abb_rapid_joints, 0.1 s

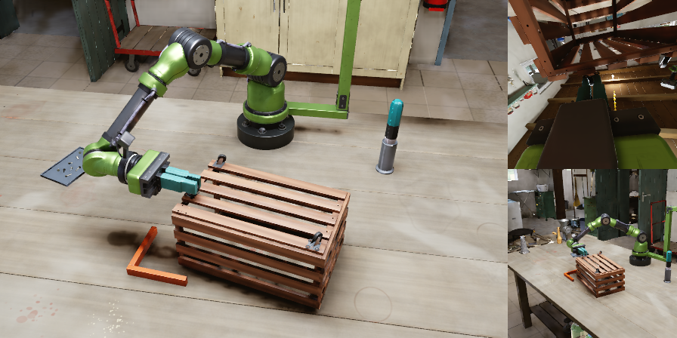R joints 28 56 -9 73 21 144 -10, 479 -78 185, 16 99 -5, -99 16 0, 9. Camera 1207 175 805, -78 -14 -61, -16 99 -1
MoveAbsJ [28.4,56.1,-9.0,72.6,21.4,143.7,-9.6], vmax, fine, tool0;
g_MoveTo 8.6;

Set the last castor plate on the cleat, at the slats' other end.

MoveAbsJ [28.5,56.7,-8.9,71.9,21.3,143.9,-9.6], vmax, fine, tool0;
g_MoveTo 5.9;
